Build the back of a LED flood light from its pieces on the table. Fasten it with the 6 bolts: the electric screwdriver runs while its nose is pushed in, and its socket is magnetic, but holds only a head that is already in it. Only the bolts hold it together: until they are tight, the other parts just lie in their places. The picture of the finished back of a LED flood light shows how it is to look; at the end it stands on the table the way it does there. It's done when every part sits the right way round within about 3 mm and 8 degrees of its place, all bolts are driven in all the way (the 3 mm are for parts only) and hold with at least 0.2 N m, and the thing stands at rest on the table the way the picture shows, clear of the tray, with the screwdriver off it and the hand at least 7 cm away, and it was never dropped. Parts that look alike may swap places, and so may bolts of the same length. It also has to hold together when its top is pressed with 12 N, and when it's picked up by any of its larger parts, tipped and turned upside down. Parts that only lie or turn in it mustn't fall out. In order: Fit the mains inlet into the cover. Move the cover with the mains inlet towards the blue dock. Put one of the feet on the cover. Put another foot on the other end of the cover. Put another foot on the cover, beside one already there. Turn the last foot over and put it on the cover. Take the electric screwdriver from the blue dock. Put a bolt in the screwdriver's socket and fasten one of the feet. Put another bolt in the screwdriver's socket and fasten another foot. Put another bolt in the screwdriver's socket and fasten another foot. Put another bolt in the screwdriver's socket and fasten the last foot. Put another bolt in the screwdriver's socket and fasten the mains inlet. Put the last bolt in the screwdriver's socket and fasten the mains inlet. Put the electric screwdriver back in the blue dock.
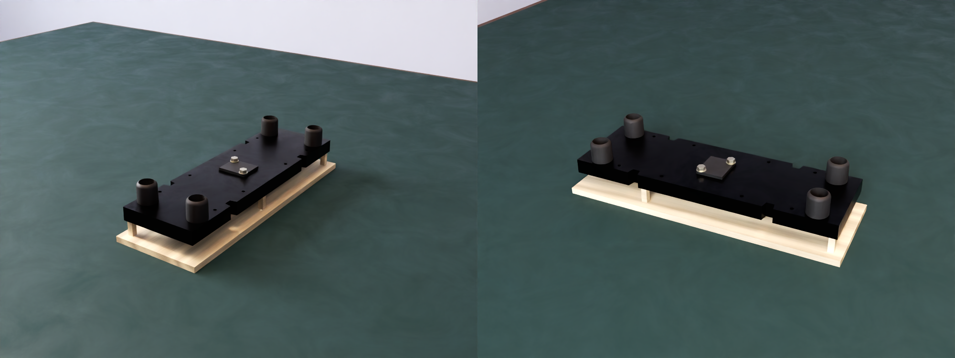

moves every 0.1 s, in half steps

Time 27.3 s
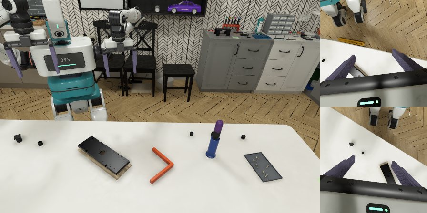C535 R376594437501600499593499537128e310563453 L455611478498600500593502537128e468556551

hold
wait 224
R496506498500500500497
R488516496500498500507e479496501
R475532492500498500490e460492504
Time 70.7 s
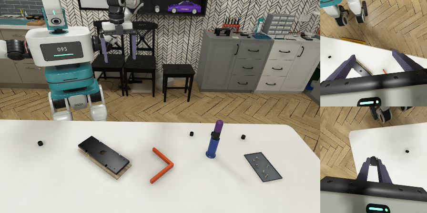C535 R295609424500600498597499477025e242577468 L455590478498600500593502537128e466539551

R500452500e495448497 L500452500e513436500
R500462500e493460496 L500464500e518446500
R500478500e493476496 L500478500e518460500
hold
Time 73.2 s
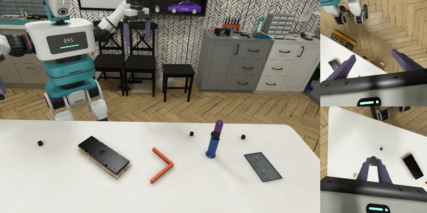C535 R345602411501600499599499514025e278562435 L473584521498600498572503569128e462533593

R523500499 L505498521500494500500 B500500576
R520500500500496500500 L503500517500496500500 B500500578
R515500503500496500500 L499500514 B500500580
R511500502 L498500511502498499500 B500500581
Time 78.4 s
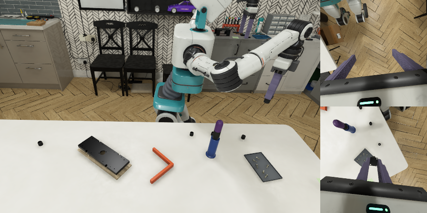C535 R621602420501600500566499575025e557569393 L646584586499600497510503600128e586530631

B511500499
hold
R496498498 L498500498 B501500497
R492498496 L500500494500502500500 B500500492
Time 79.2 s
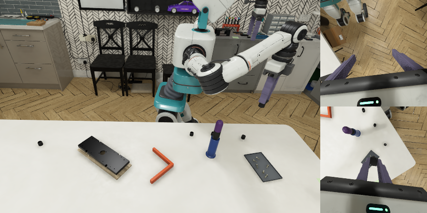C535 R608602410502600499575499566025e545571391 L655583572499600498522503597128e598529624

R475500486500506500500e470496501 L510500475500506500500 B500500457
R474500487500506502500e472498501 L507500477500506500500 B500500450
R474498488500506502500e474498504 L506500475500506498500 B500500444
R474514493501506506500e480502504 L506500477500506498500e516508487 B500500439
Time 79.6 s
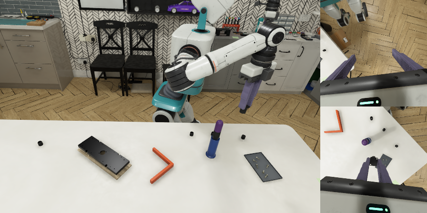C535 R583603399501600499587499550025e519571393 L661584548499600498542502591128e614528610

R485516495501504506500 L503500479500506500500e522512491 B500500434
R497508497499504502500 L503500480500504500500e522512491 B500500430
R501502497498504501500 L502502482500504500500e520512491 B500500426
R501500497500504500500 L500500485e518512491 B500500423
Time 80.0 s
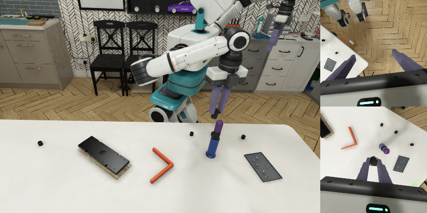C535 R553605393499600499596501527025e490571401 L663584518498600499563502578128e634530590

R498500496500504500500 L498500486500504500500 B500500420
L498500488e512510493 B500500418
L497500492 B500500417
R502500499500502500500 L499500496 B500500417
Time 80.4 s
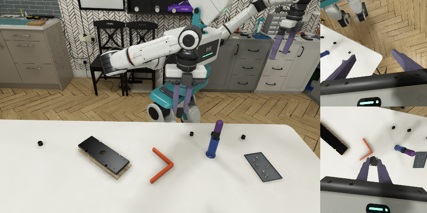C535 R518605394500600500600500500025e460572418 L655584486498600500581502558128e648532562

L499500496499502498500e506506498 B500500417
B500500417
B500500418
L502500504 B500500420
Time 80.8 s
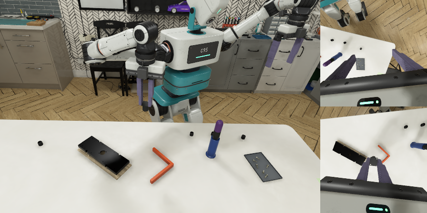C535 R486605404500600500597500475025e435572442 L641584458498600500594502535128e654533534

R499498502500498503500 L504500505499498502500e496494509 B500500423
R501498503 L505500508 B500500427
R503498504500498500500 L507498508500498500500e494490515 B500500430
R502500501500496500500 L511500510500496500500 B500500434
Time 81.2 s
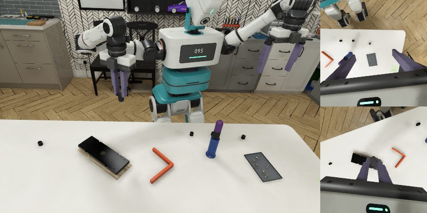C535 R463604417499600500591501458025e418571468 L627584442497600500598502518128e652532511

R502500501502496501500 L511500511500496500500e494488519 B500500439
R504498501502496501500 L512500513500496500500 B500500445
R503498503500496500500 L515498513498496499500e497488522 B500500451
R508484494494496498500 L517500513500494500500 B500500457
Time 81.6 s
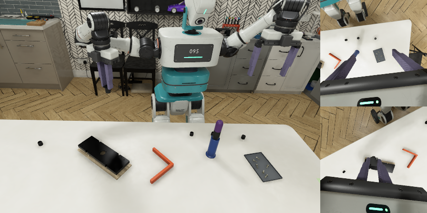C535 R445604433499600501584501445025e410571490 L614584431498600500600502504128e647529497

R514484485494494499500e504496484 L519500515500494500500e505494522 B500500464
R520492479498494500500e505500473 L522502514500494500500 B500500470
R520502479502494500500 L522500514500494500500 B500500477
R519500479500494500500e508494475 L522500513500494500500 B500500484
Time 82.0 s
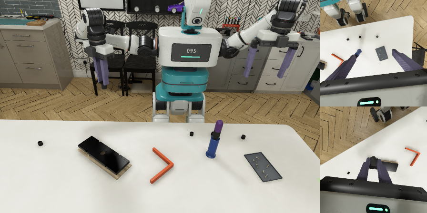C535 R440602438500600499581500441025e408569498 L608584427498600501600502499128e646529491

R521500479498494500500 L522500515500494500500 B500500492
R521500478498494500500e507494477 L522500515500494500500
R518498480500494500500 L521500512500494500500
R514500485500496500500 L515500510500496500500
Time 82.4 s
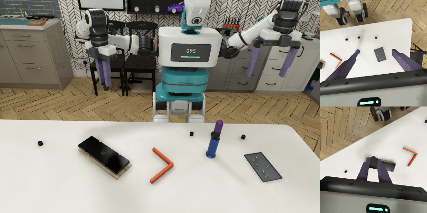C535 R443602435500600498583499444025e409568495 L612584429497600500600503502128e649530493

hold
R502500498e501508494 L502500502
Le494496503
hold
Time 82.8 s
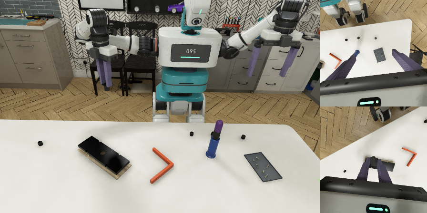C535 R444602434500600498583499444025e409568494 L613584430498600500600502503128e649530494

L500498500
hold
hold
E499502
E495517
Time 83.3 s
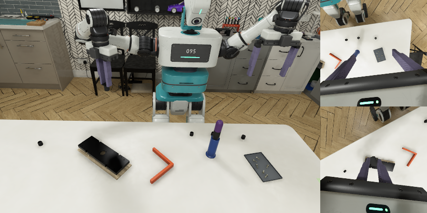C535 R444602434500600498583499444025e409568494 L613584430498600500600502503128e649530495

E488541
E482560
E482561
E488542
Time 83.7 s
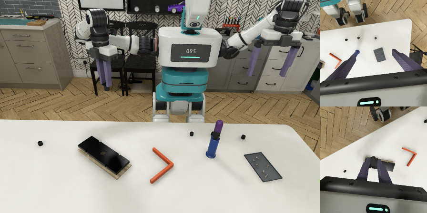C535 R444602434500600498583499444025e409568494 L613584430498600500600502503128e649530495

hold
hold
hold
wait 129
L502500500
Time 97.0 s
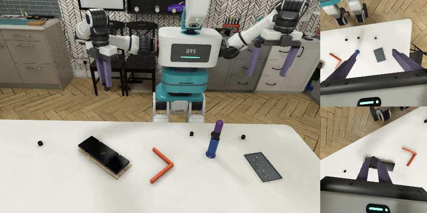C535 R444602434500600498583499444025e409568494 L613584430498600500600502503128e649530495

L510500502500496500500
L520500505498494500500
L532500507496490502500
L542502509496486502500e519508529
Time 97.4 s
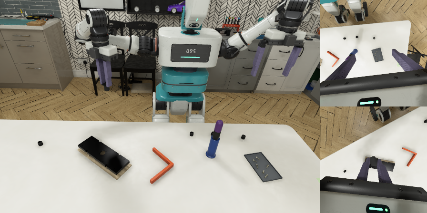C535 R444602434500600498583499444025e409568494 L617584431497600499600503507128e652531497

L552504514498484502500
L557506518496482502500e529514541
L565512520496478504500
L567518526498476506500e536528549
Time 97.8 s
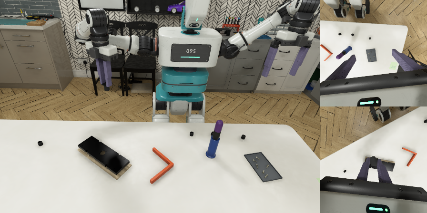C535 R444602434500600498583499444025e409568494 L629585435495600495598506521128e658535506

L567526528498476508500
L561534532498478510500e538544551
L555546534500478512500
L543554531502480514500e539560543
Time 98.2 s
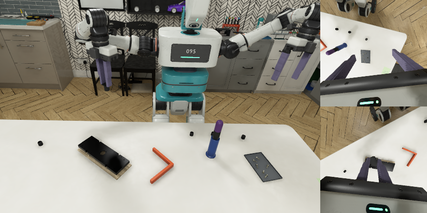C535 R444602434500600498583499444025e409568494 L644594443486599492591516539128e668545517

L531564529502484514500
L515570525503488516500e535576527
L495576518503492518500
L480578511505494518500
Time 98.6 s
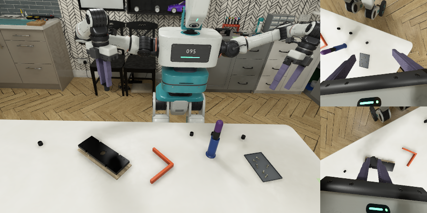C535 R444602434500600498583499444025e409568494 L646608447475597491585526546128e676563523

L464580503505498518500e522588489
L450580492505500518500e519594473
L436578484505502518500
L427572480508506514500e506582446
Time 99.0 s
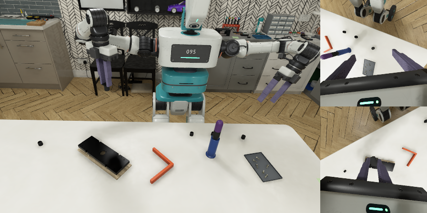C535 R444602434500600498583499444025e409569494 L636626445462592495580536548128e680581518

L417564479508510510500e498582432
Re500504500 L407556477506512508500e490564428
L401548479502516504500e485546421
L397540483502520500500e479536413
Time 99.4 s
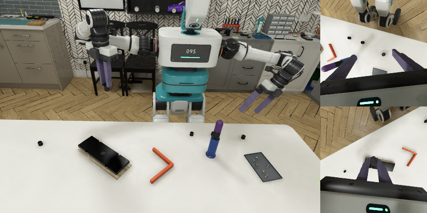C535 R444602434500600498583499444025e409569494 L613640440457590504583538540128e678596503

L400532489500522496500e473520413
L408528495498522492500e469510417
L414524497496522490500e465500421
L424522499494520486500e462490425
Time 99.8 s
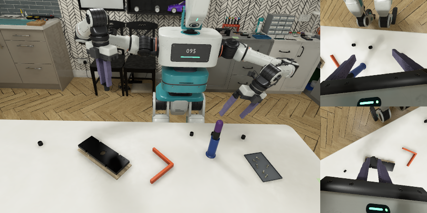C535 R444602434500600498583499444025e409568494 L596645439463592510590533527128e671599483

L436520504493520484500e462482431
L446518504493520484500e462476437
L456516503493518484500e462472443
L466516503491516484500e464468451
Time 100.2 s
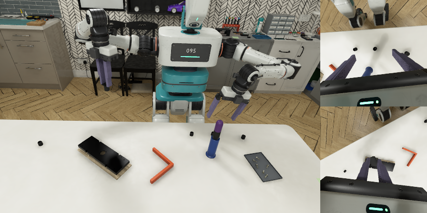C535 R444602434500600498583499444025e409568494 L582649439479597509597520510128e662594469

L476514503491516484500e465468459
L484510501491514484500e467468465
L488510502492512486500e471470469
L492510500492508488500
